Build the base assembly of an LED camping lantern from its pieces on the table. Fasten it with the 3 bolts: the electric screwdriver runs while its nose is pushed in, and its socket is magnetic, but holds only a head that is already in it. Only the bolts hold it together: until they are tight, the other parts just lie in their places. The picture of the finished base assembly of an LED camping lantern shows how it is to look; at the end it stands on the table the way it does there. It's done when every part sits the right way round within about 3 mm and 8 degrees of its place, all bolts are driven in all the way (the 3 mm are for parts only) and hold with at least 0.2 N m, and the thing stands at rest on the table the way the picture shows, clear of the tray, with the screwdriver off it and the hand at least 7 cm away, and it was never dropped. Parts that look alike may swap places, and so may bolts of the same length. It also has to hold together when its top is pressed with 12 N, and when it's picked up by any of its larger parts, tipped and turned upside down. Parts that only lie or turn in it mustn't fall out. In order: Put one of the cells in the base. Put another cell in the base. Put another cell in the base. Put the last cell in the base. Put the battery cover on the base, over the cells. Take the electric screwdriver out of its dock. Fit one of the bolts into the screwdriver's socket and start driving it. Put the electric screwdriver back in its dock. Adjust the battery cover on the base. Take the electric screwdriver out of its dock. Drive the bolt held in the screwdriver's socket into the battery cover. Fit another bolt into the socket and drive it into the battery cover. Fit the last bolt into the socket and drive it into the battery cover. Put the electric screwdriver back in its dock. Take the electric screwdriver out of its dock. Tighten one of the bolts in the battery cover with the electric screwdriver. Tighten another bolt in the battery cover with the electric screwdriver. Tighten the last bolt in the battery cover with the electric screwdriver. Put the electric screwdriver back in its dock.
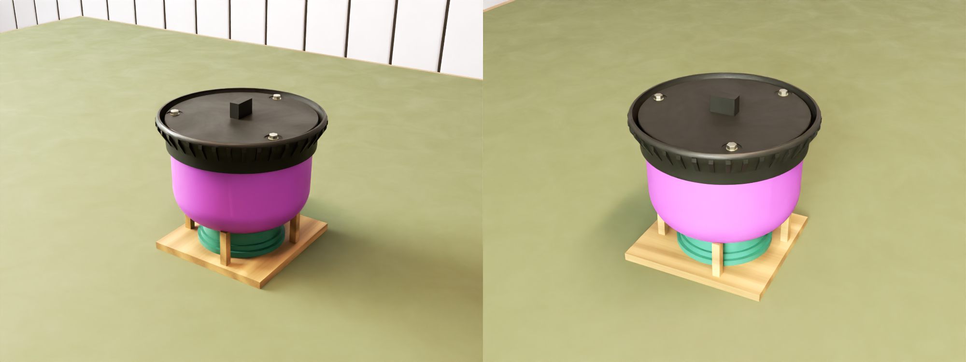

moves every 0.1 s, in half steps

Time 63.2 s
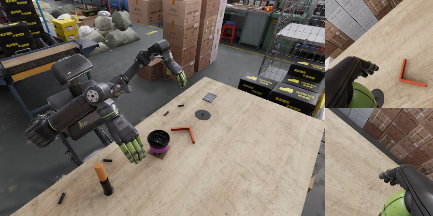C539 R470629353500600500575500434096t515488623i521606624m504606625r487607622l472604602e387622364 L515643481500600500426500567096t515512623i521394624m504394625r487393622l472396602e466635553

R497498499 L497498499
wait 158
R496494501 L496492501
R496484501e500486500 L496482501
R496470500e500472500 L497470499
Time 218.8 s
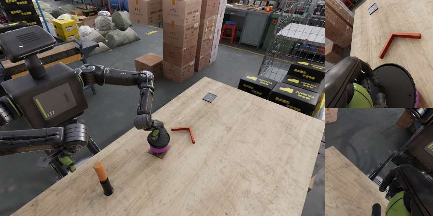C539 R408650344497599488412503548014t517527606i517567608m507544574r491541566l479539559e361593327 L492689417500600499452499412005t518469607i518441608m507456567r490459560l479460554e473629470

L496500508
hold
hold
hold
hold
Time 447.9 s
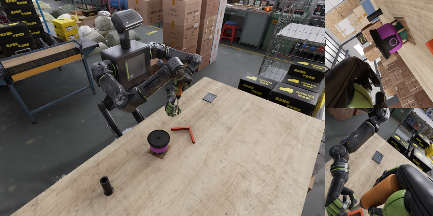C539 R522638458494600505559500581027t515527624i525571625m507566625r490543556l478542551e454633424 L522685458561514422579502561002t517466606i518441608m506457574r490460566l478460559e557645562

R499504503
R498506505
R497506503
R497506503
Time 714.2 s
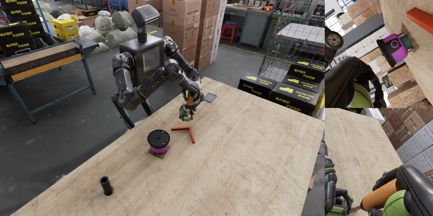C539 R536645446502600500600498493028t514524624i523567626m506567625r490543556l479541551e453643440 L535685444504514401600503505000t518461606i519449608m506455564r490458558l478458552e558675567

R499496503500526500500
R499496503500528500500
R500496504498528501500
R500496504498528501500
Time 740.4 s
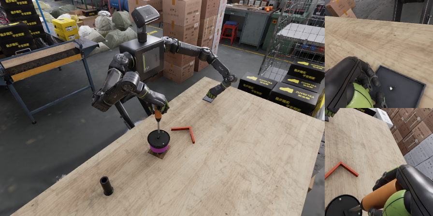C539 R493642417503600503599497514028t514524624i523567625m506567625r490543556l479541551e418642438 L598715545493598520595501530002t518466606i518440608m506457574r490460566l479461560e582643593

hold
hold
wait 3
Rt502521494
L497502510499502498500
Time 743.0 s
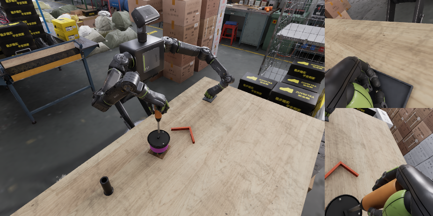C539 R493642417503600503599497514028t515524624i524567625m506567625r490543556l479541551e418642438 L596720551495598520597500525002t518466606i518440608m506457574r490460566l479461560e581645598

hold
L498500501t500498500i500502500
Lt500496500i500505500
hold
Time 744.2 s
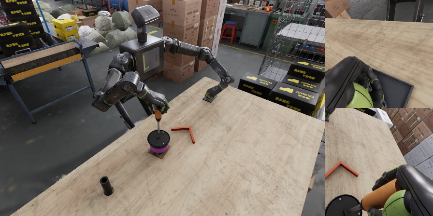C539 R493642417503600503599497514028t515524624i524567625m506567625r490543556l479541551e418642438 L595721551495598520597500525000t518462606i519449608m506456572r490460563l479461557e581645597

Lm500500497r500500497l500500497
L499500503m500500497
Lm500500497r500500497
Lm500500497l500499498
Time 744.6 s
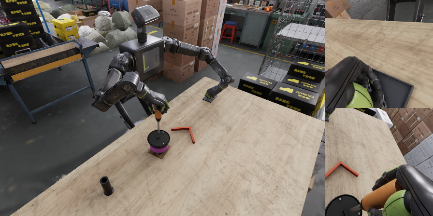C539 R493642417503600503599497514028t515524624i524567625m506567625r490543556l479541551e418642438 L595721551495598520597500525000t518462606i519449608m506456568r490460560l479461555e581645597

Lm500500497r500499498
hold
Lm500499498r500499499l500499499
Lr500499499
Ll500499499
Lr500499499
hold
Ri498489497
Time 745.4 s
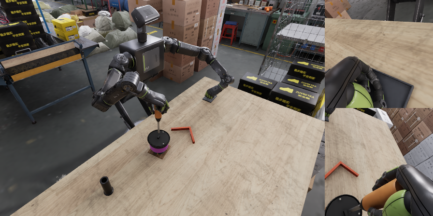C539 R493642417503600503599497514028t515524624i524567625m506567625r490543556l479541551e418642438 L595721551495598520597500525000t518462606i519449608m507455564r490458557l478459552e581645597

hold
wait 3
Le487538505
hold
hold
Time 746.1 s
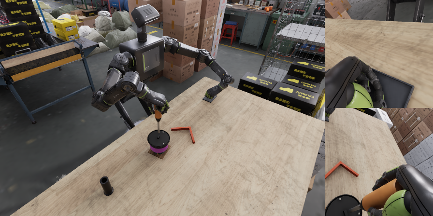C539 R493642417503600503599497514028t515524624i524567625m506567625r490543556l479541551e418642438 L595721551495598520597500525000t518462606i519449608m507455564r490458557l478459552e580650598

hold
hold
Li501503498
hold
hold
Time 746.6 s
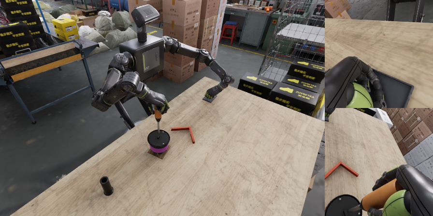C539 R493642417503600503599497514028t515524624i524567625m506567625r490543556l479541551e418642438 L595721551495598520597500525000t518462606i520449607m507455564r490458557l478459552e580650598

Rt502521494 L499500503
hold
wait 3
Lt501497499
hold
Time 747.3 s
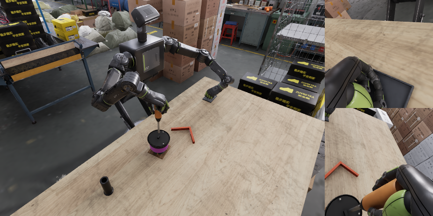C539 R493642417503600503599497514028t515524624i524567625m506567625r490543556l479541551e418642438 L595721551495598520597500525000t518462606i520449607m507455564r490458557l478459552e580650598

hold
hold
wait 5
L499498503
L499494503
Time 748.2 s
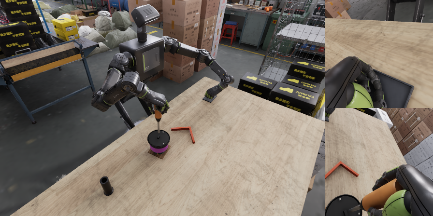C539 R493642417503600503599497514028t515524624i524567625m506567625r490543556l479541551e418642438 L595721551495598520597500525000t518462606i520449607m507455564r490458557l478459552e580650598

L499488503496502500500
L496482501493502498500
L496476501492500496500
L498468501490500497500
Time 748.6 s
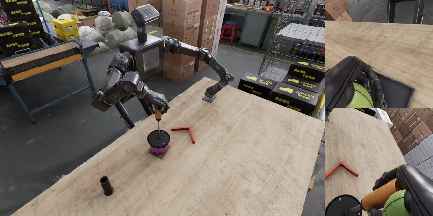C539 R493642417503600503599497514028t515524624i524567625m506567625r490543556l479541551e418642438 L595717551497599515597499525000t518462606i520449607m507455564r490458557l478459552e580648602

L489462487484502497500
L478458470480502497500
L467454451473504495500
L457454437466504494500
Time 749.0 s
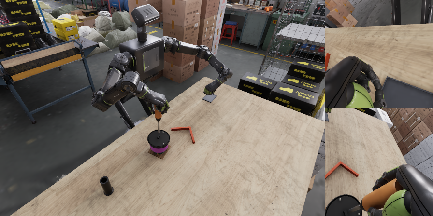C539 R493642417503600503599497514028t515524624i524567625m506567625r490543556l479541551e418642438 L591709544499600501597500523000t518462606i520449607m507455564r490458557l478459552e580645607

L451460427463504493500
L447466422463504493500
L446472418461504493500
L447472415461504493500
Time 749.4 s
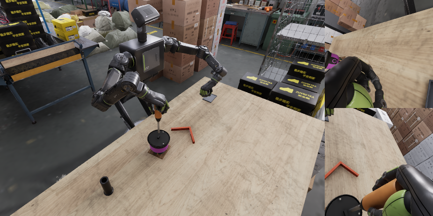C539 R493642417503600503599497514028t515524624i524567625m506567625r490543556l479541551e418642438 L580702525505596474598500520000t518462606i520449607m507455564r490458557l478459552e580646609

L448474413462504495500
L446476413462506495500
L449478415461504493500
L451480416461504493500
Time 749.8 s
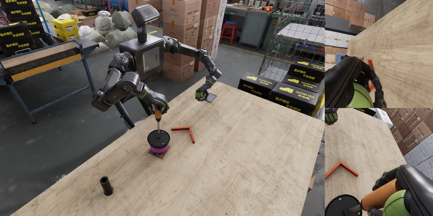C539 R493642417503600503599497514028t515524624i524567625m506567625r490543556l479541551e418642438 L568696503508583445599501516000t518462606i520449607m507455564r490458557l478459552e579650604

L451482414460504496500
R500494504 L448482413462504495500
R516490513500502500500 L446482413462504495500
R533484526 L448482417460504496500
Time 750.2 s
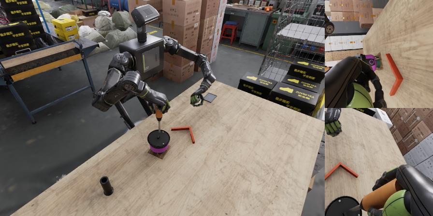C539 R495642418503600503599497513028t515524624i524567625m506567625r490543556l479541551e419642438 L556691482508564424599502512000t518462606i520449607m507455564r490458557l478459552e577657595

R556482541500504500500 L451484416460504496500
R573480552500506500500 L456484416462504495500
R581482555500506500500 L453484415462504495500
R582484555499506498500 L451486416463506497500
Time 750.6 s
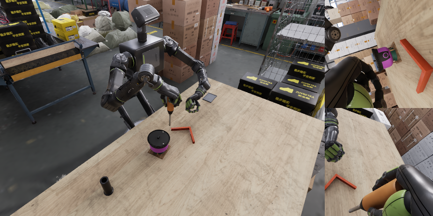C539 R511639428503600503600497509028t515524624i524567625m506567625r490543556l479541551e431641437 L546687463507540409600502508000t518462606i520449607m507455564r490458557l478459552e571667583

R585486556499508498500 L453486415463504497500
R585488556499508498500 L455488419463504497500
R583492556500506500500 L463494437470502499500
R577496552500506500500 L474500459480502499500
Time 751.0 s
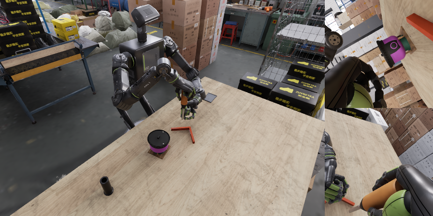C539 R529638439503600503600497504028t515524624i524567625m506567625r490543556l479541551e446640438 L537685446505517402600502505000t518462606i520449607m507455564r490458557l478459552e558677569

R564498544 L484500480489502500500
R545502534499504498500 L492498496496500500500
R520502520
R504498509
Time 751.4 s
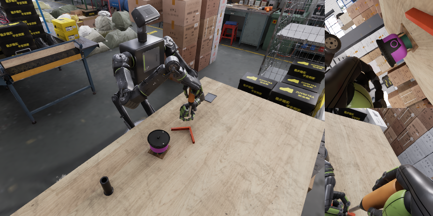C539 R538639445503600503600497502028t515524624i524567625m506567625r490543556l479541551e455640440 L536685444504514401600502505000t518462606i520449607m507455564r490458557l478459552e555678567

R499496503 L499498503
hold
hold
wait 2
Rt501521494
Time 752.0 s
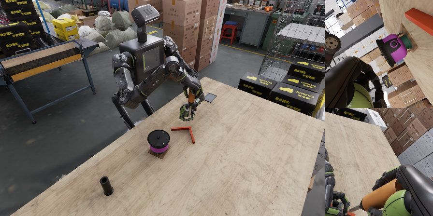C539 R538639445504600503600496502028t515524624i524567625m506567625r490543556l479541551e455640440 L536685444504514401600502505000t518462606i520449607m507455564r490458557l478459552e555678567

hold
hold
Rt502521494
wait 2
R497498503
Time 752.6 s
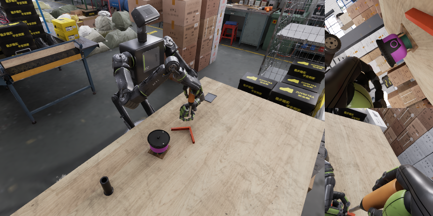C539 R538639445504600503600496502028t514524624i524567625m506567625r490543556l479541551e455640440 L536685444504514401600502505000t518462606i520449607m507455564r490458557l478459552e555678567

R495502504
R493504505
R494504507
R495504508
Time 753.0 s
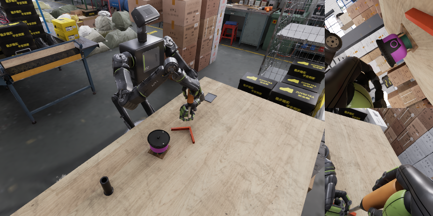C539 R536641445504600503600496502028t514524624i524567625m506567625r490543556l479541551e453642440 L536685444504514401600502505000t518462606i520449607m507455564r490458557l478459552e555678567

R494506507
R495506504t503521494
R499506503
hold
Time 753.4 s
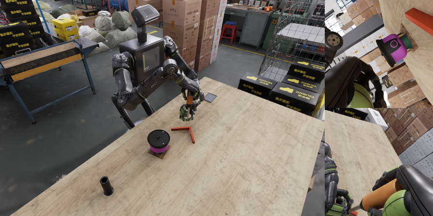C539 R536643446504600503600496502028t515524624i524567625m506567625r490543556l479541551e452643440 L536685444504514401600502505000t518462606i520449607m507455564r490458557l478459552e555678567

hold
R499496503t502521494
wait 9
R501498504
hold
R501500502
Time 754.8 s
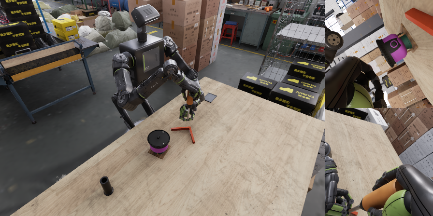C539 R536644446504600503600496502028t515524624i524567625m506567625r490543556l479541551e452643440 L536685444504514401600502505000t518462606i520449607m507455564r490458557l478459552e555678567

hold
R499498503
R499498503
R499498503
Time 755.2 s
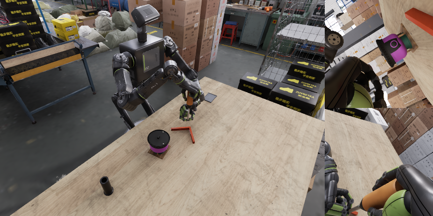C539 R536644445504600503600496502028t515524624i524567625m506567625r490543556l479541551e452644440 L536685444504514401600502505000t518462606i520449607m507455564r490458557l478459552e555678567

R500498504
R500498504 Li500504498
R501498502
R499494503
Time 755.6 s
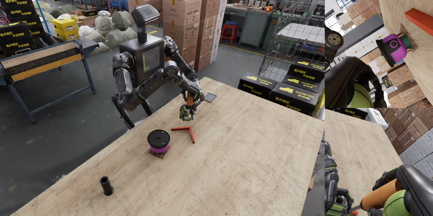C539 R536645445504600503600496502028t515524624i524567625m506567625r490543556l479541551e452644440 L536685444504514401600502505000t518462606i519449608m507455564r490458557l478459552e555678567

R500494504 Li501503498
hold
hold
hold
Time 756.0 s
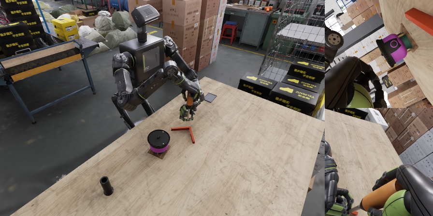C539 R536645445504600503600496502028t515524624i524567625m506567625r490543556l479541551e452644440 L536685444504514401600502505000t518462606i520449608m507455564r490458557l478459552e555678567

hold
Rt501521494
hold
hold
